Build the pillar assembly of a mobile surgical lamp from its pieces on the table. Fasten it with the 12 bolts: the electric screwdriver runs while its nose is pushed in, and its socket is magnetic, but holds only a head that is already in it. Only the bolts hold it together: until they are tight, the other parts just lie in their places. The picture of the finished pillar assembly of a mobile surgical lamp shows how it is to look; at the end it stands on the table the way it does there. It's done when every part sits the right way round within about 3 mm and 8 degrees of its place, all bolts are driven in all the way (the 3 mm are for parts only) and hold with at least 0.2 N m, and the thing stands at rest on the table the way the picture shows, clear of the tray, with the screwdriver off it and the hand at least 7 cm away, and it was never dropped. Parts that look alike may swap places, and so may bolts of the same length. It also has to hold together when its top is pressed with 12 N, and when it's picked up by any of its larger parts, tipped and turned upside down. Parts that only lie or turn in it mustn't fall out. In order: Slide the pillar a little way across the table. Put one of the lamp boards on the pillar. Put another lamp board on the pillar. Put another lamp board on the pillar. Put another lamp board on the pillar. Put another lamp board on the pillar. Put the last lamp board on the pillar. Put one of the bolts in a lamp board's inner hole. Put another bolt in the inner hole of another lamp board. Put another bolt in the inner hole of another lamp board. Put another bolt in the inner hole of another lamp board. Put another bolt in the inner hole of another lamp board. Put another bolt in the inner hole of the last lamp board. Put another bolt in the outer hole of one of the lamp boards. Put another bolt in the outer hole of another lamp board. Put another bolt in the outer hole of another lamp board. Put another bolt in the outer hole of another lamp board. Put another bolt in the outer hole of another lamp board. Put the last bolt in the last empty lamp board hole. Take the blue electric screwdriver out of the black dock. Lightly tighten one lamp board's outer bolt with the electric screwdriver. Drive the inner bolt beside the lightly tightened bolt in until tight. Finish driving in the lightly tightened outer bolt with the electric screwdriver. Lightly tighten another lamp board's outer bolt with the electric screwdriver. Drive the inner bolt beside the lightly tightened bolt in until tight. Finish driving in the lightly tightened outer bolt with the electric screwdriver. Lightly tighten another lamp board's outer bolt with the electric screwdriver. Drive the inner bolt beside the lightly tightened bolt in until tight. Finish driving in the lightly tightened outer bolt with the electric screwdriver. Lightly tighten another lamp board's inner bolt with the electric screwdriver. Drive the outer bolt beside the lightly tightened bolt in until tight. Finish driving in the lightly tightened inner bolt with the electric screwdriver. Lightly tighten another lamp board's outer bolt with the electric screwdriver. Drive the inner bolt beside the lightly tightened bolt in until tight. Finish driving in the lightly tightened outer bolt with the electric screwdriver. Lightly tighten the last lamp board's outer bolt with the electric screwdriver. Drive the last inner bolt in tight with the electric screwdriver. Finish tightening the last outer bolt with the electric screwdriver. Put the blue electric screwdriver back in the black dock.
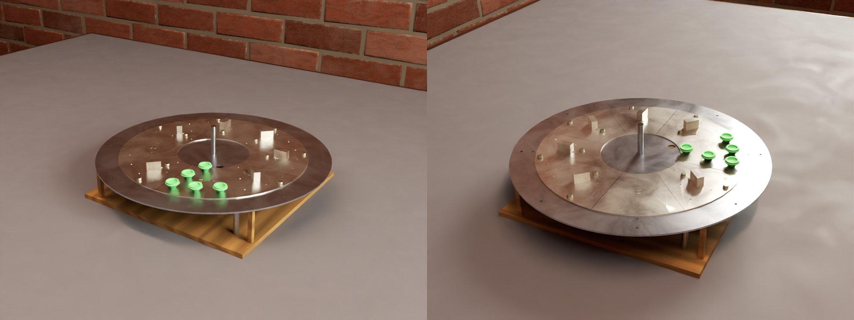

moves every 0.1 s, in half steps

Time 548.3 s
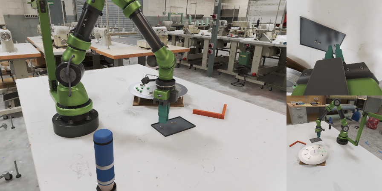C520 R524588427500600500456500410012e473472433

R500518500500494500500
R500526500500492500500
R499528503500490500500
R499522503
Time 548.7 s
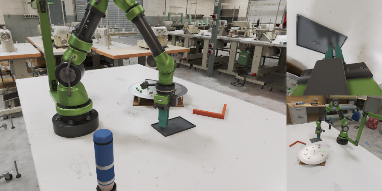C520 R524593427500600500462500408012e477474433

R500516500
R500512500500498500500
R500508500
hold
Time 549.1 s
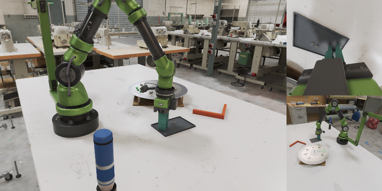C520 R524596427500600500463500407012e479475433

hold
R500500500500500500488
hold
hold
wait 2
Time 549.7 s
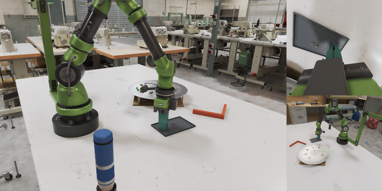C520 R524596427500600500463500407006e479475433

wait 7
R503494501
R505488502500502500500
R512488503500504500500
R520490504500504500500
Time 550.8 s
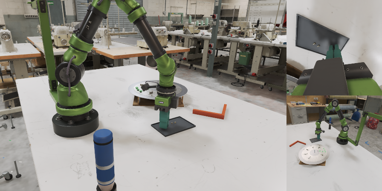C520 R525594427500600500462500408006e478475434

R529494504500506500500
R533498504500508500500
R534500506500508500500
R534500506500506500500
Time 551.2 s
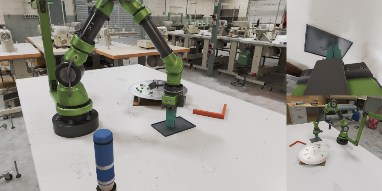C520 R531593428499600500458500409006e482477435

R532502507499506498500
R526506507501506497500
R518508505
R507510501
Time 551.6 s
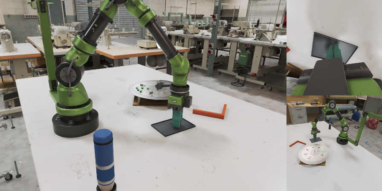C520 R537594430500600500454500411006e485480436

R502508499500500500500
R498506501
R498504501
R498502501500500500514
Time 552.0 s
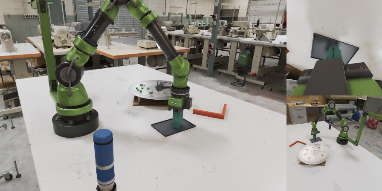C520 R537596430500600500454500411006e486480436

R500502500500500500507
hold
hold
R500500500
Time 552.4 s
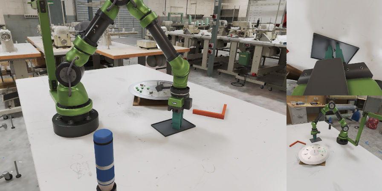C520 R537596430500600500454500411013e486480436

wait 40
R500498500
R500494500
R500490500
R502486499
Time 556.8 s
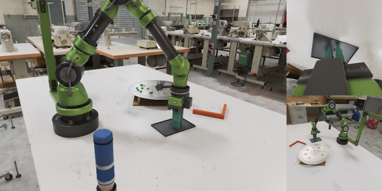C520 R537595430500600500454500411013e485480436

R503480501502500495500
R504476503504500489500
R504472503505500482500
R506472504504498476500
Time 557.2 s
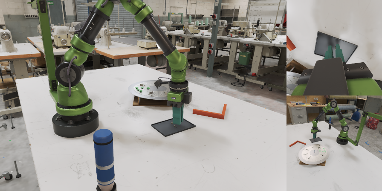C520 R538590430508600502454506411013e480476434

R507474501503500470500
R509478500499502467500
R508486498498502468500
R508496498496502469500
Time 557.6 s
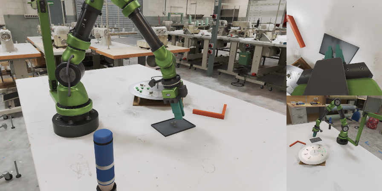C520 R540585430531595502456517412013e471472433

R508504498492504470500
R507506501490504471500
R505506502489504472500
R504504503487504473500
